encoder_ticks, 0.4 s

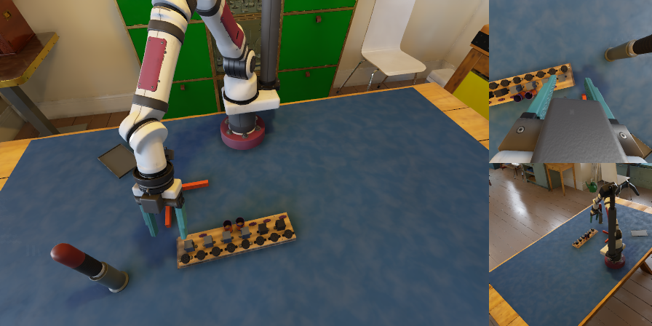R joints 31 31 100 -4 37 -30, 418 -237 135, 27 -10 -96, -27 -96 2, 56. Camera 654 -95 614, -63 9 -77, 18 98 -3
2403,2405,3186,2007,2472,1709,56

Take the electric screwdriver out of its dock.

2522,2445,3108,2119,2393,1658,56
